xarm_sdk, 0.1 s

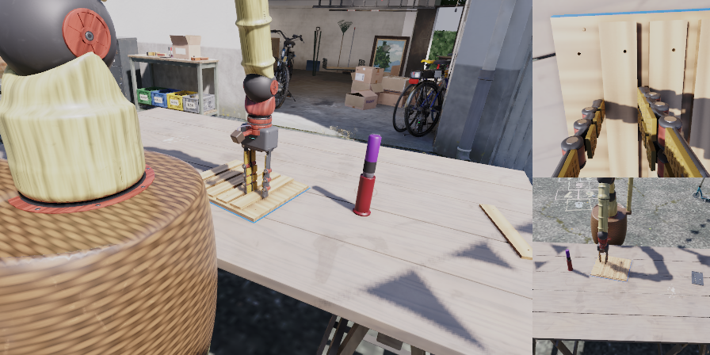R 499 -26 37, 0 0 -100, 19 98 0, 37. Base. Camera -223 -411 437, 82 41 -41, 46 -89 4
arm.set_servo_cartesian([498.6, -25.6, 37.2, -179.8, 0.1, 169.3])
arm.set_gripper_position(240)
base.move(0.0, 0.0, 0.0)

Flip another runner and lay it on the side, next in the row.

arm.set_servo_cartesian([498.4, -25.3, 34.3, -179.8, 0.1, 169.3])
arm.set_gripper_position(200)
